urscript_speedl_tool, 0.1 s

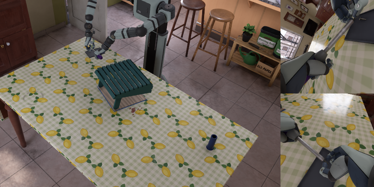R -310 1405 2003, 62 77 -18, -73 47 -49, 2, tips 15 28 90, 15 50 91, 6 36 62, -8 33 56. L -250 1414 1870, -1 98 -19, 93 7 35, 0, tips 30 -53 87, 17 -30 59, 5 -29 58, -8 -27 54. Base. Camera 1449, 5 69 73, 100 -7 0

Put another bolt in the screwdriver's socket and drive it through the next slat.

speedl(in_tool([0.000, 0.000, 0.000, 0.00, 0.00, 0.00]), a=5) # right
rq_move(246) # right
set_thumb([0.000, 0.000, 0.000]) # right
set_index([0.000, 0.000, 0.000]) # right
set_middle([0.000, 0.000, 0.000]) # right
set_ring([0.000, 0.000, 0.000]) # right
speedl(in_tool([-0.069, -0.001, -0.008, 0.00, 0.00, 0.00]), a=5) # left
rq_move(255) # left
set_thumb([0.000, 0.000, 0.000]) # left
set_index([0.000, 0.000, 0.000]) # left
set_middle([0.000, 0.000, 0.000]) # left
set_ring([0.000, 0.000, 0.000]) # left
set_base([0.000, 0.000, 0.00])
